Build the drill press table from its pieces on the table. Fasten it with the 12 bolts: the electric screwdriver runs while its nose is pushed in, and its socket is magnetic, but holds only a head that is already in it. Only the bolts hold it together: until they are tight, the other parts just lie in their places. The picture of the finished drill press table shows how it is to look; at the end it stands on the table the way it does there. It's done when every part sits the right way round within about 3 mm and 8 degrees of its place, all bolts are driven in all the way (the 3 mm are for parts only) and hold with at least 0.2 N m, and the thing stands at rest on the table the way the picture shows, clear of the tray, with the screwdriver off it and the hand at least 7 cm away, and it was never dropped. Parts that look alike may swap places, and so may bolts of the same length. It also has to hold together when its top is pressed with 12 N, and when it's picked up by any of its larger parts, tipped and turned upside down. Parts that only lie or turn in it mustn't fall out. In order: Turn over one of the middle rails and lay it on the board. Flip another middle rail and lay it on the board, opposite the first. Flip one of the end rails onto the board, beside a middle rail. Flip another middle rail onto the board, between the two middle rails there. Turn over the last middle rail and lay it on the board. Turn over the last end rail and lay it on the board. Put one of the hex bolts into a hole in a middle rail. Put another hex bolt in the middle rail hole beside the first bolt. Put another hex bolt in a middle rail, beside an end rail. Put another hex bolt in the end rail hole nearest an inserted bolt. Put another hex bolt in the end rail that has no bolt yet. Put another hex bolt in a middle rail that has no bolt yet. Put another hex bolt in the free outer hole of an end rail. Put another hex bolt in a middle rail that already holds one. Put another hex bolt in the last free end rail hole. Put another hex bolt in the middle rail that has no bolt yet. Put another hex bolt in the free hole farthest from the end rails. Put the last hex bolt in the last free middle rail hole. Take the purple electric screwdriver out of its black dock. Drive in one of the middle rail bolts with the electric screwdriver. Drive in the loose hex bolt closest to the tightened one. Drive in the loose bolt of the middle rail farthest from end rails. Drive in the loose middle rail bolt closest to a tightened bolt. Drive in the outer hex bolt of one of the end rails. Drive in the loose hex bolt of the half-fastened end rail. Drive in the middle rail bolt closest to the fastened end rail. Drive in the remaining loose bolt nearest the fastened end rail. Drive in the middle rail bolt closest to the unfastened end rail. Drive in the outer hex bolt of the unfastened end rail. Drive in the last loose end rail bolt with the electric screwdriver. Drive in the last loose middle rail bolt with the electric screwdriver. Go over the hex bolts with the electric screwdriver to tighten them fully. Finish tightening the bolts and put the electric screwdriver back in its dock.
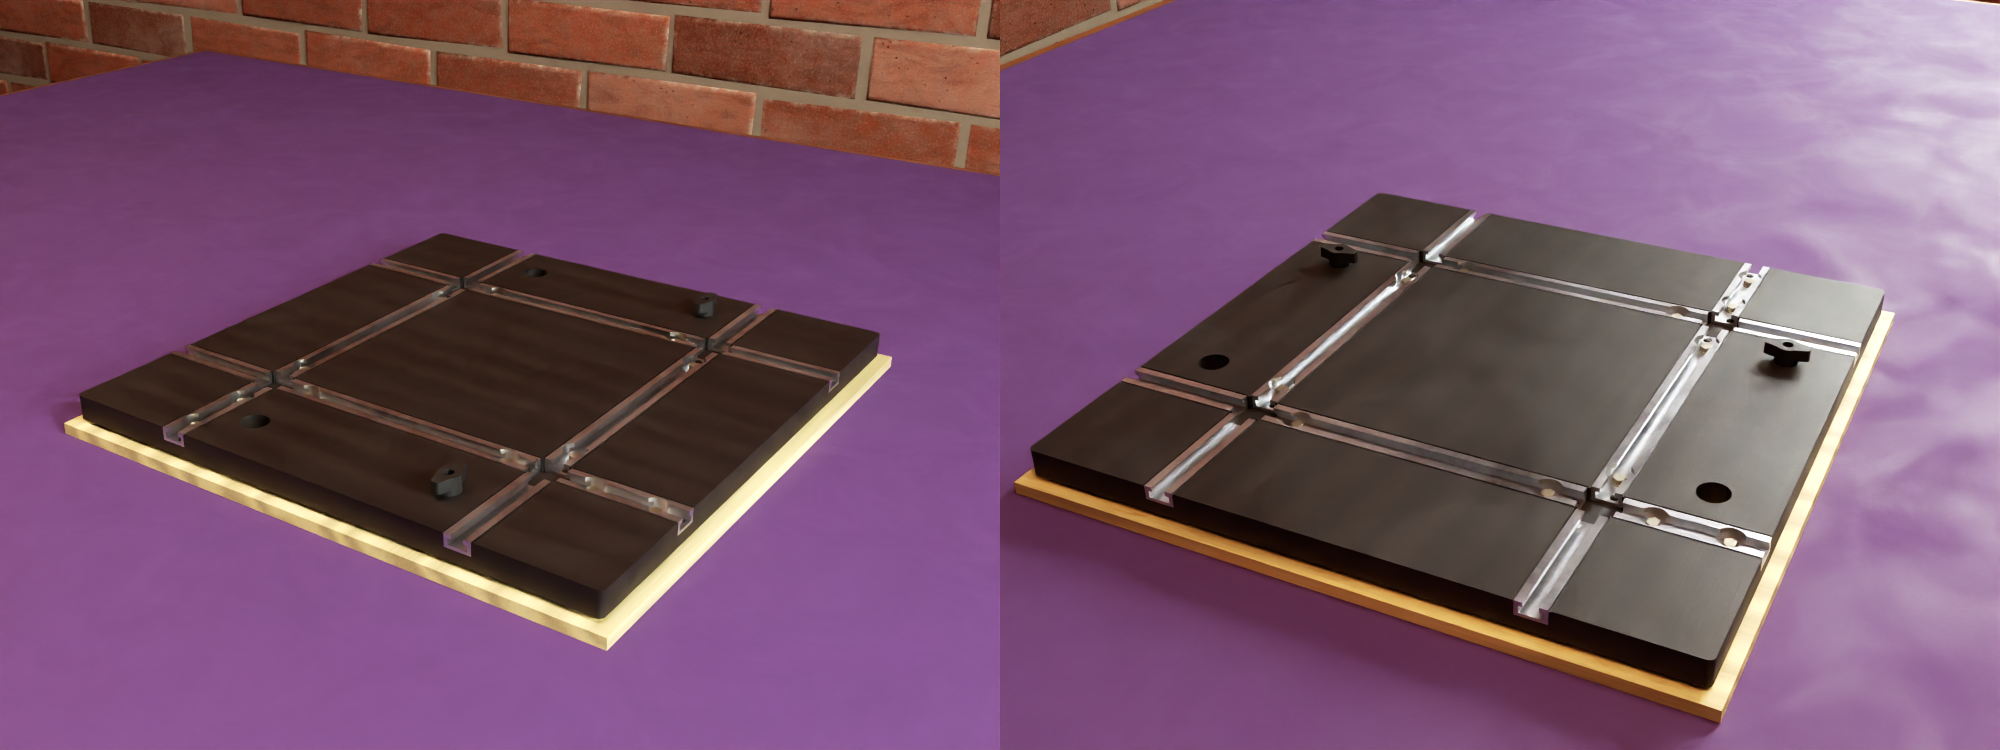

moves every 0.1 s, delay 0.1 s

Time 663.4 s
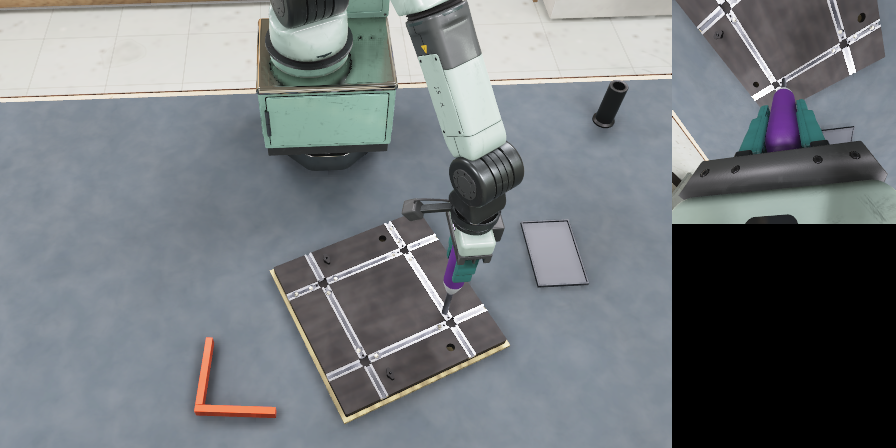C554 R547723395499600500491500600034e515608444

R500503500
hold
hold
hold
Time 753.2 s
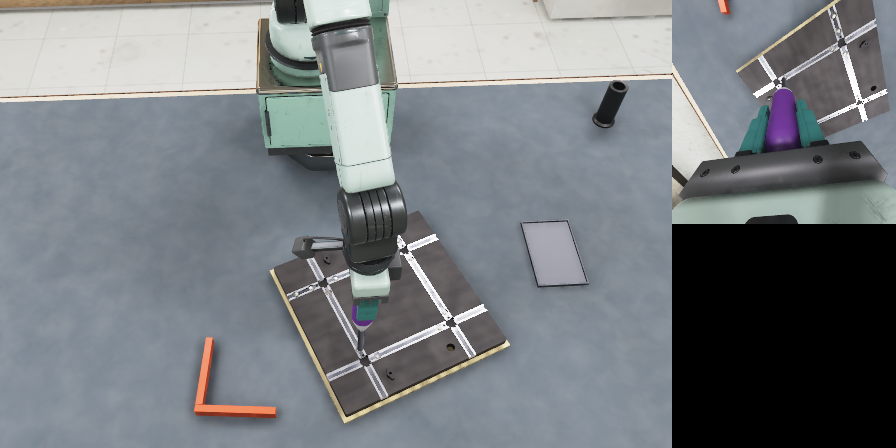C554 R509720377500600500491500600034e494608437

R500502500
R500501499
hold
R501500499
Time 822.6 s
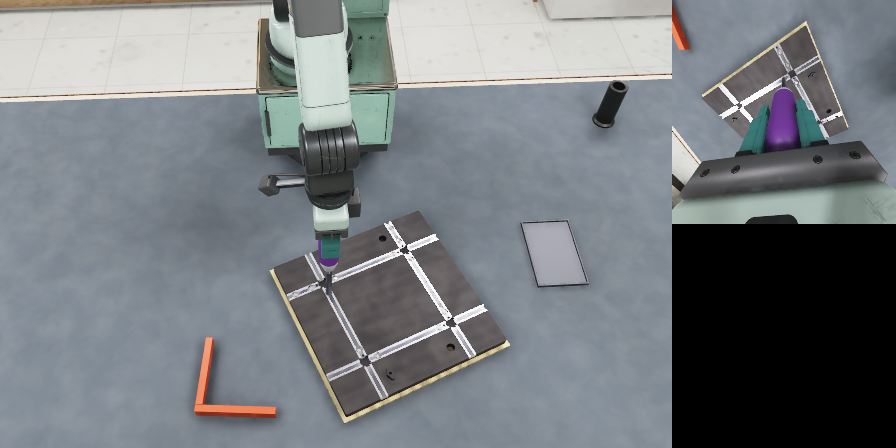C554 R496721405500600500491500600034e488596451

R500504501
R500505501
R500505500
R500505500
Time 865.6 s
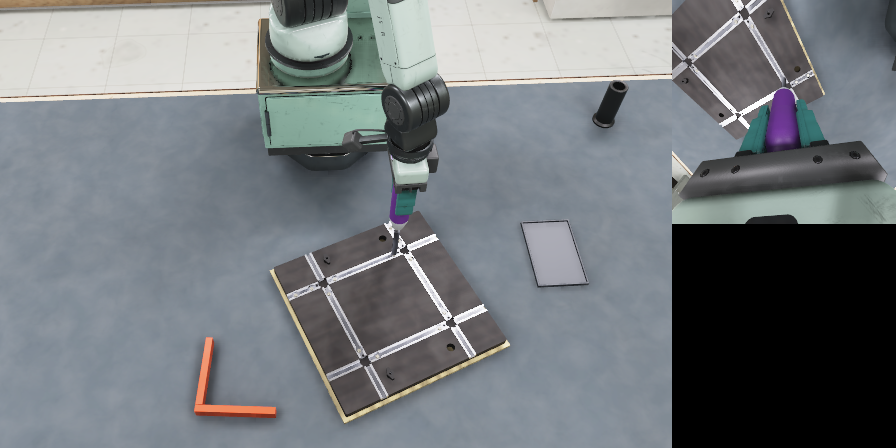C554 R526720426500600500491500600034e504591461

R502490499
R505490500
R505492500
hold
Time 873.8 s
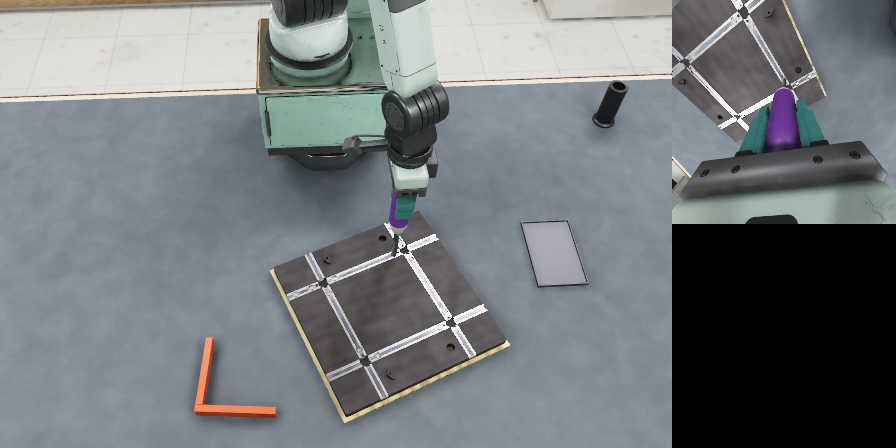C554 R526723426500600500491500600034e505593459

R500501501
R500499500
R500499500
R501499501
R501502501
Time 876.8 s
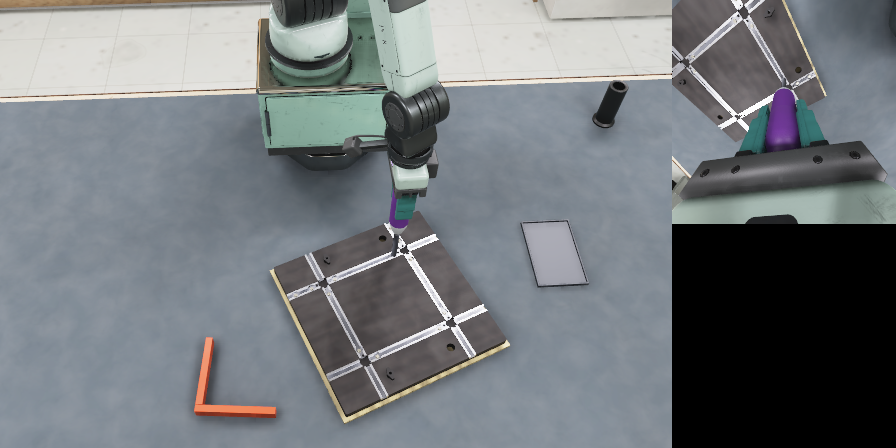C554 R526723426500600500491500600034e505593459

hold
hold
hold
hold
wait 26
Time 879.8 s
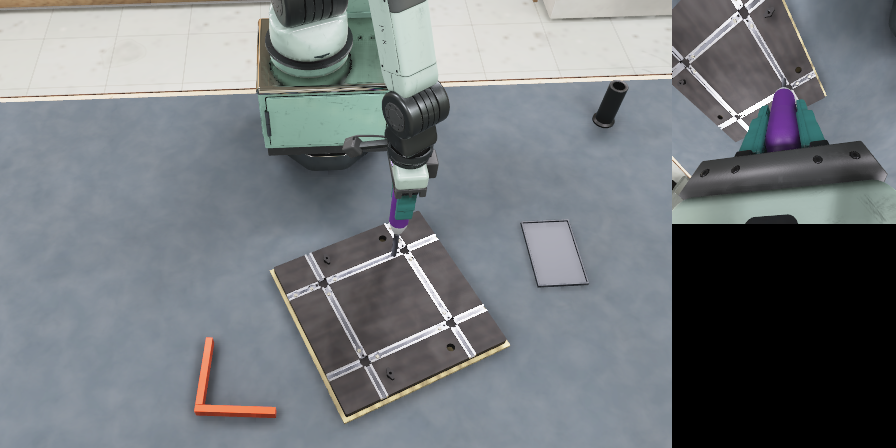C554 R526723426500600500491500600034e505593459

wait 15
R500501500
R500497500
R500489502
R499481506
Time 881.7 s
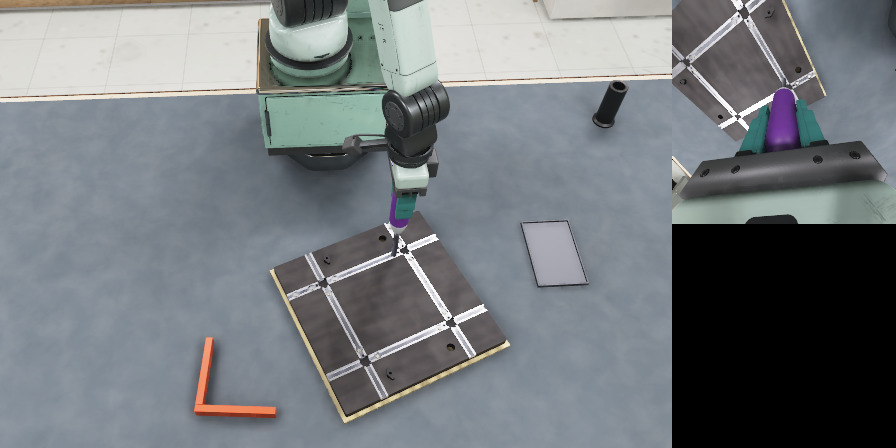C554 R526722426500600500491500600034e504592461

R500479516
R501484527
R503493529
R502500524
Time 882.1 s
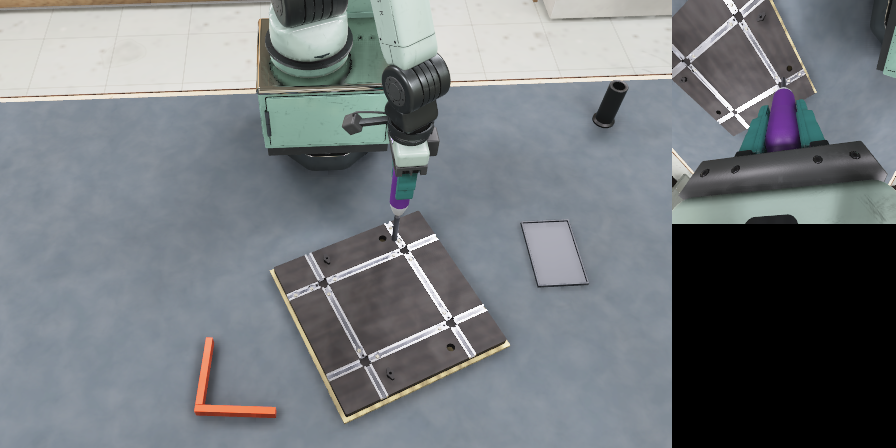C554 R526715434500600500491500600034e502586471

R501503517
R501503510
hold
R500500501
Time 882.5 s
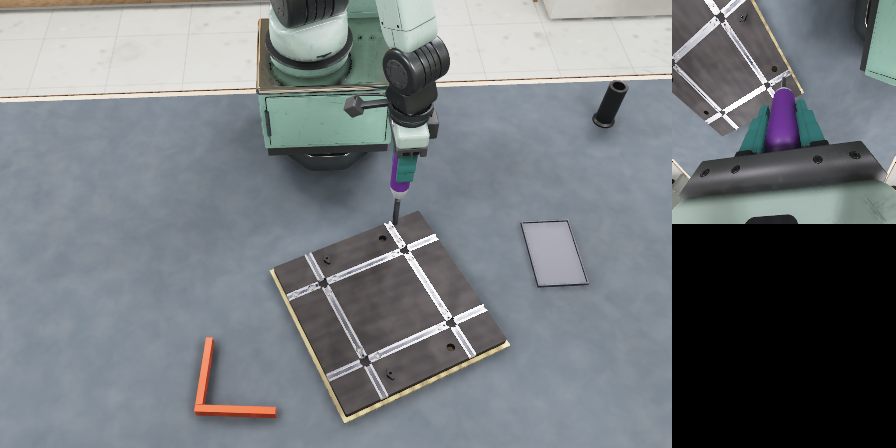C554 R527716441500600500491500600034e503586472

hold
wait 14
R498502500
R496506499
R496508499
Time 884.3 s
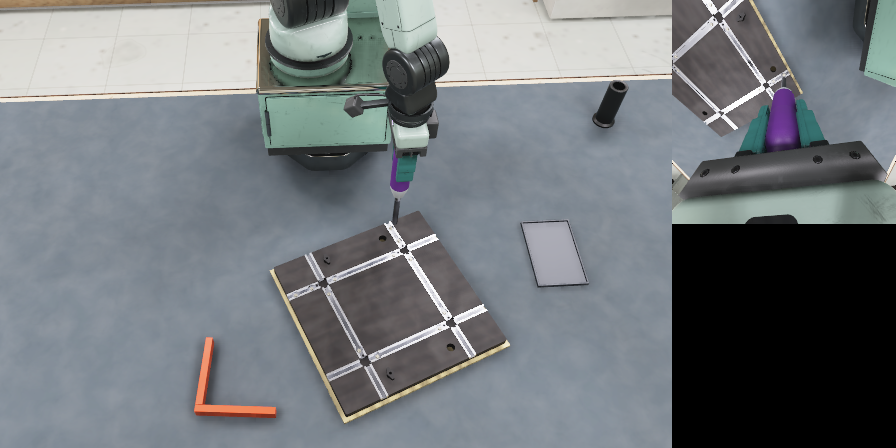C554 R527717441500600500491500600034e503587471

R498507499
R500505500
R500503500
hold
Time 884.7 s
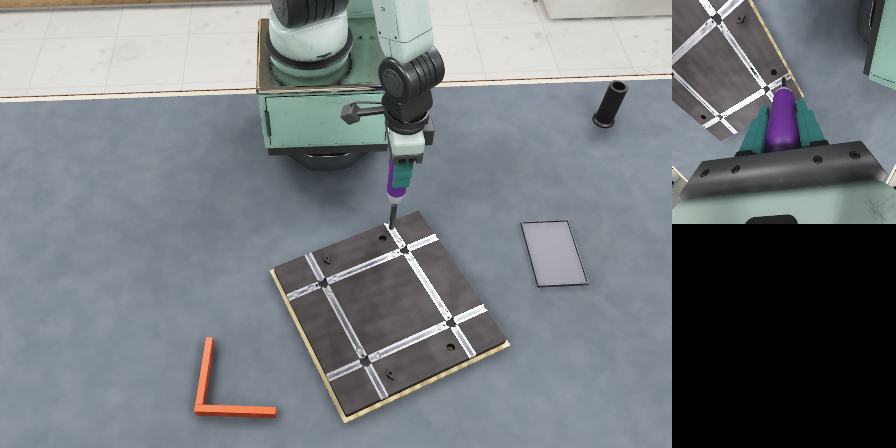C554 R526720441500600500491500600034e505588468

R500501500
R500501499
R500500498
R500500497e504501500
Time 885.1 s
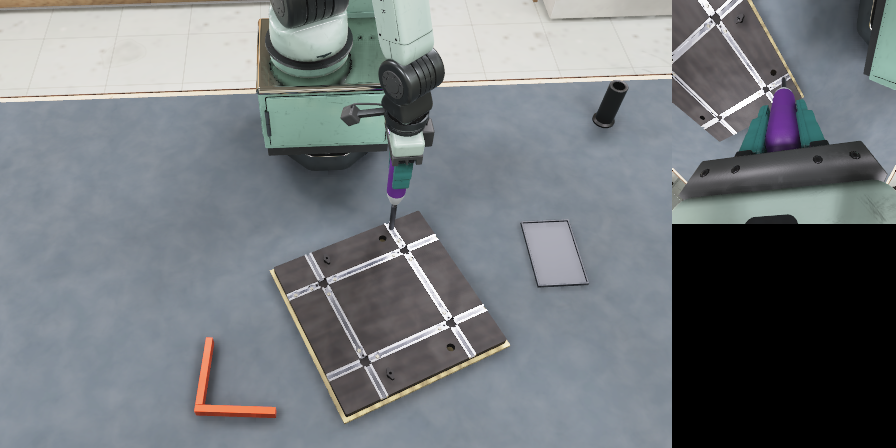C554 R526721440500600501491499600034e504588468

R501500497
hold
R500499500
R499498502
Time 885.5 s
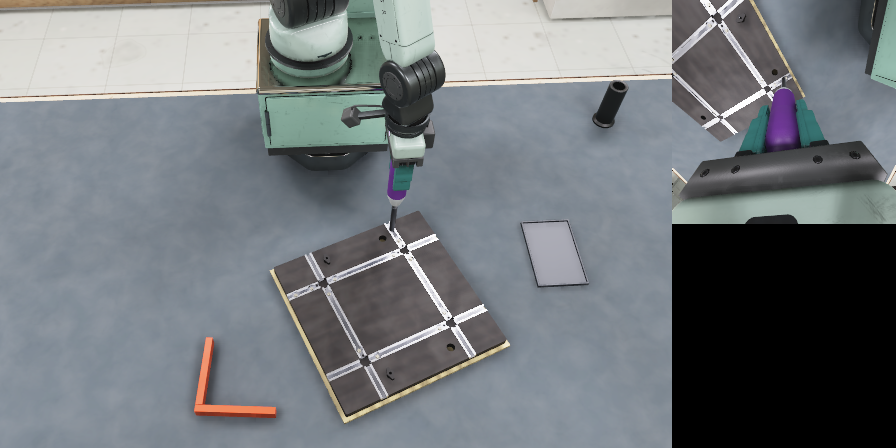C554 R526721440500600500491500600034e505588468

R499498504
R500499504
hold
R500500501
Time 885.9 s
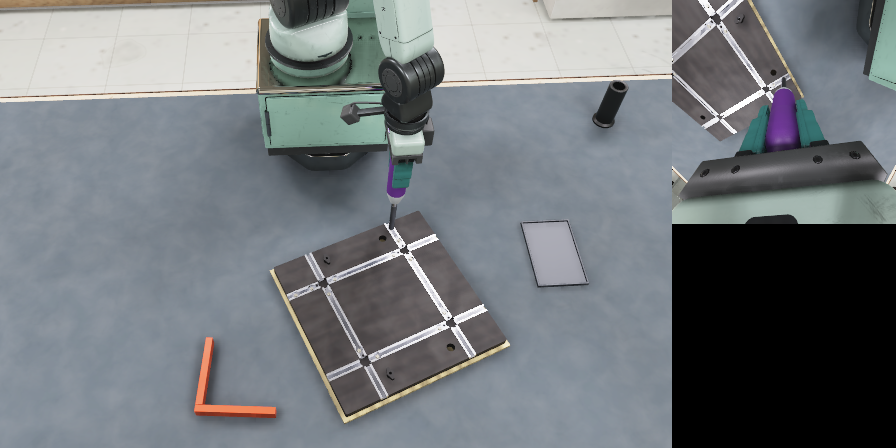C554 R526720441500600500491500600034e505588469

hold
R499500500
R499500500
R500501500
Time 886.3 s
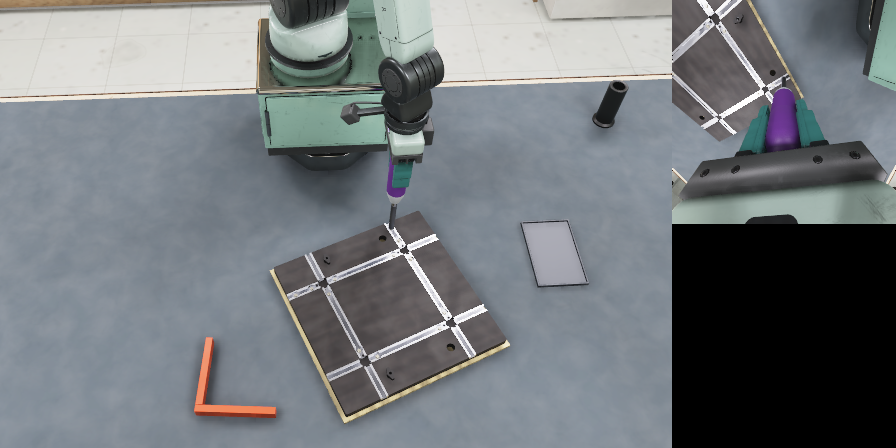C554 R526721441500600500491500600034e505588468

R500503500
R500503500
R500504500
R500504500
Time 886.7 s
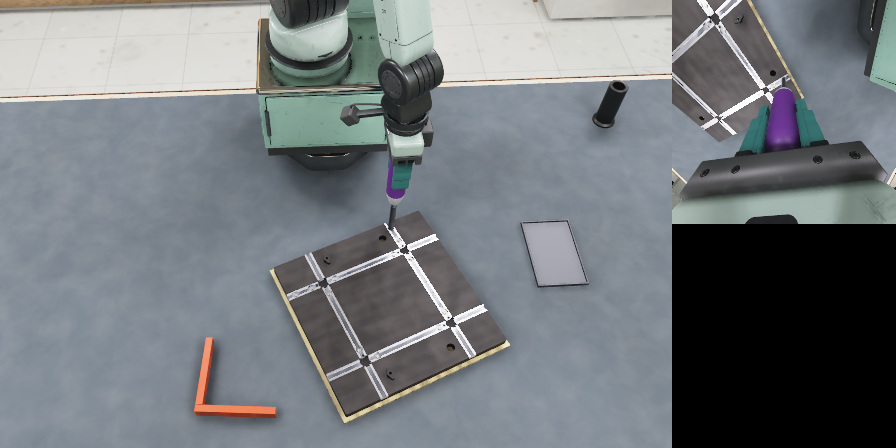C554 R526722441500600500491500600034e506589468

R500504500
hold
R500503501
R500503501
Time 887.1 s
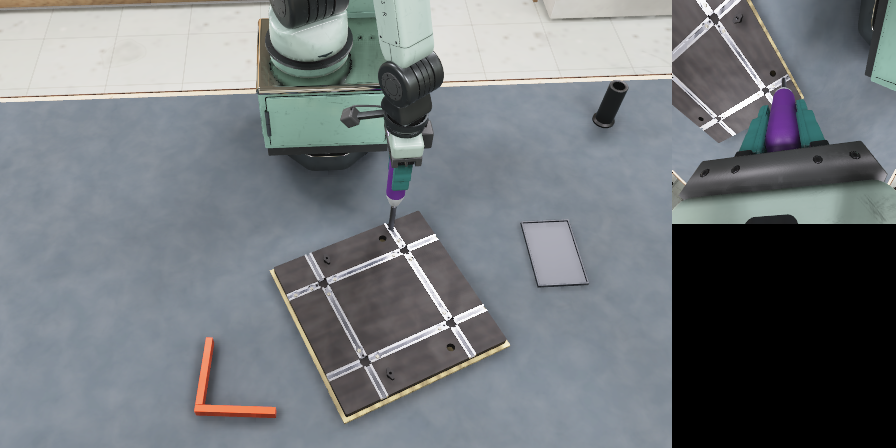C554 R526722441500600500491500600034e506589467

hold
R500503500
hold
hold
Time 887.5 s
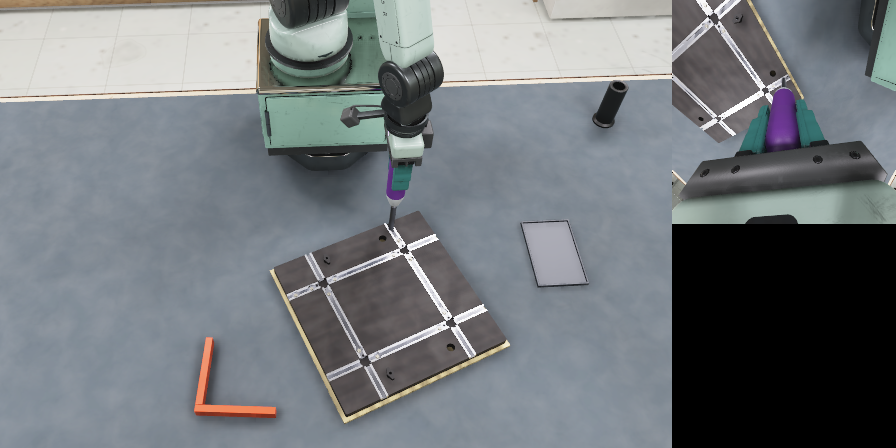C554 R526722441500600500491500600034e506589467

hold
hold
hold
hold
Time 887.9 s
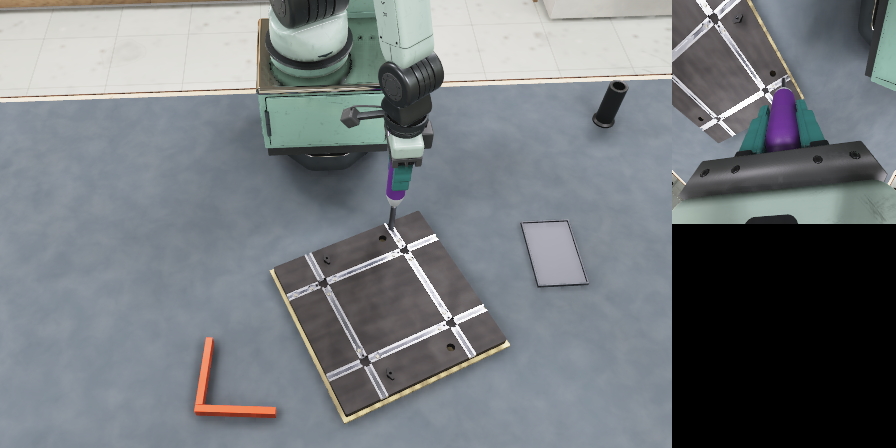C554 R526722441500600500491500600034e506589467

hold
hold
hold
R500503500
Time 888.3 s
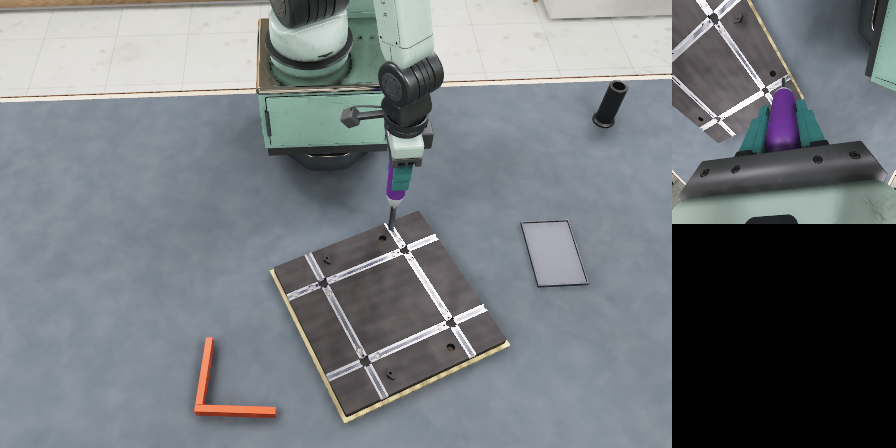C554 R526723441500600500491500600034e506589467

R500504500
hold
hold
hold
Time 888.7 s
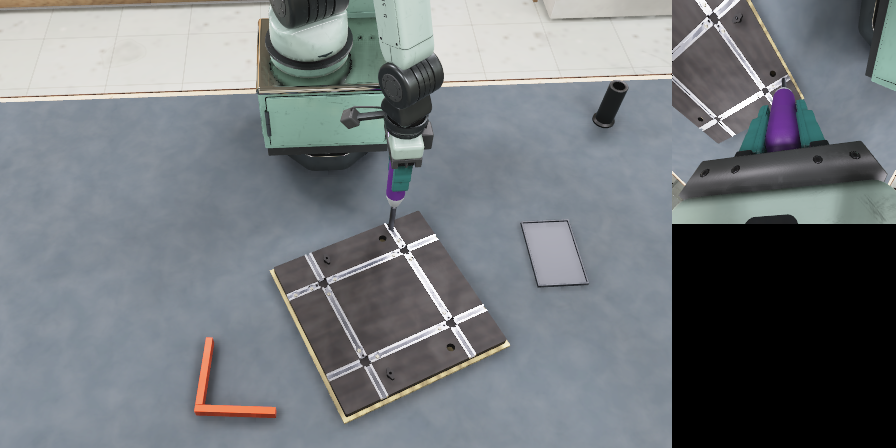C554 R526723441500600500491500600034e507589467

R500504500
hold
hold
R501504501
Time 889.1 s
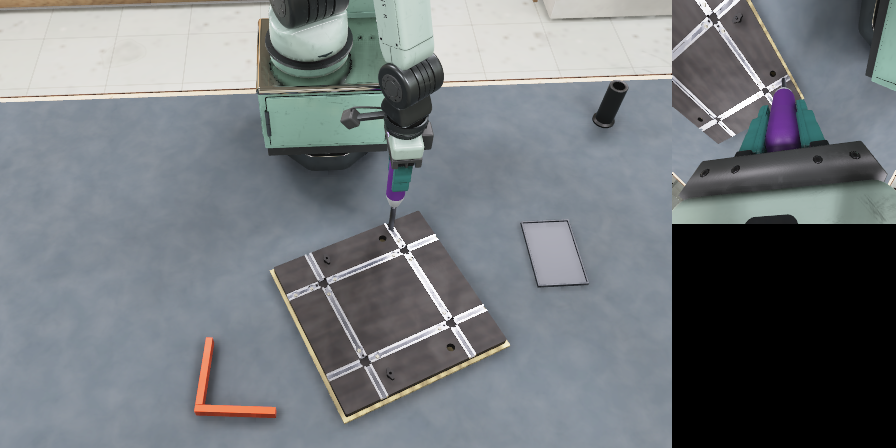C554 R526723441500600500491500600034e507589466

hold
hold
R500503500
hold
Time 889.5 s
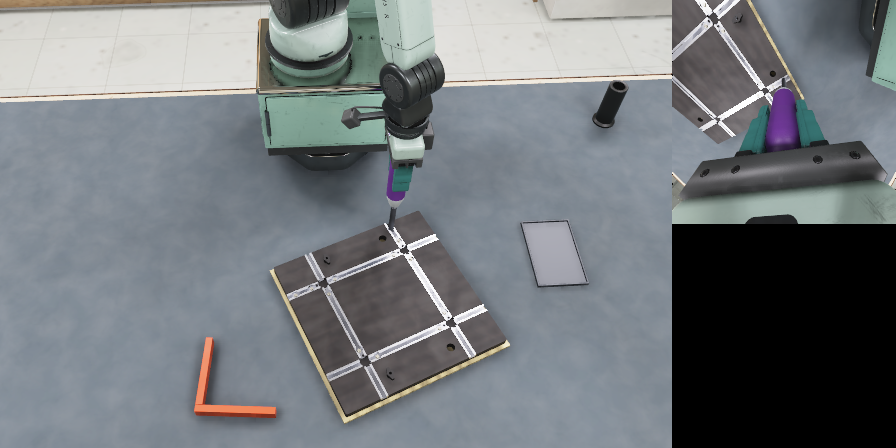C554 R526723441499600500491500600034e507589467

hold
hold
hold
hold
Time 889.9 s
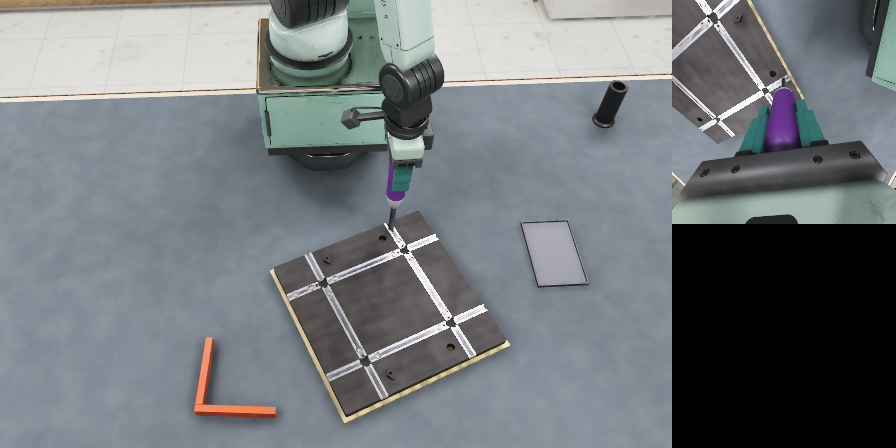C554 R526723441499600500491500600034e507589467

R500501501
R500500501
R500499501
R500499500
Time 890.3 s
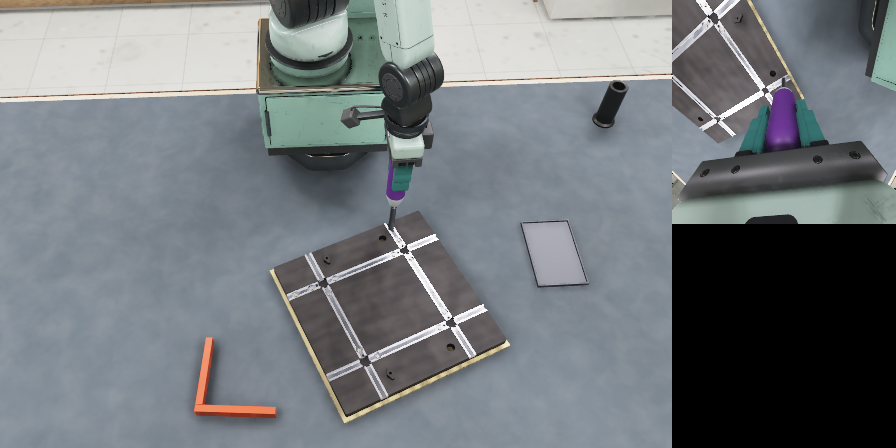C554 R526723441500600500491500600034e507589467

R500502500
R500504501
R500505501
R501505501
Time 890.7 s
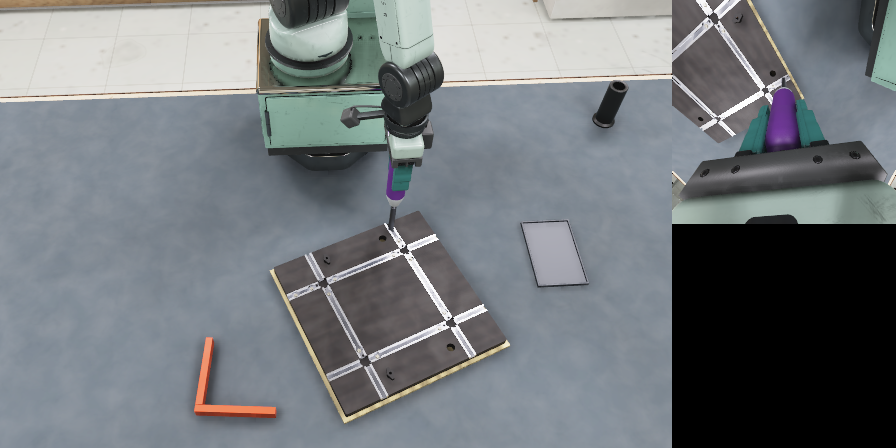C554 R526723441500600500490500600034e507589467

hold
hold
hold
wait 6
R500501500
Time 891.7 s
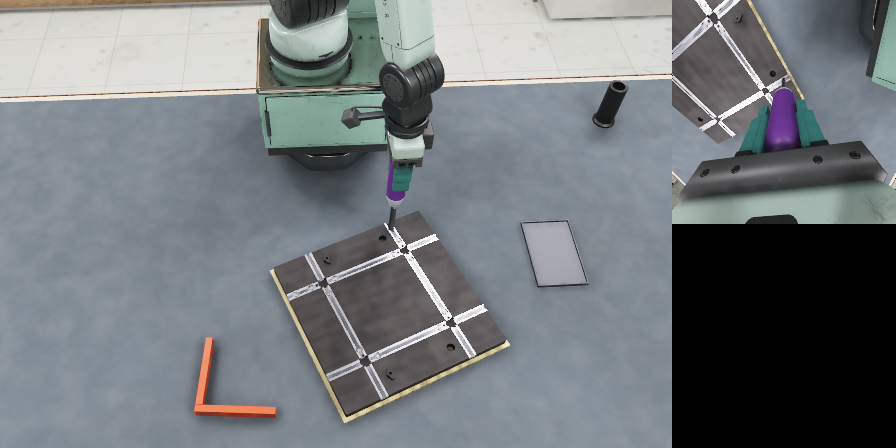C554 R526723441499600500491500600034e507589467

R499496500
R501488498
R504480495
R507479490
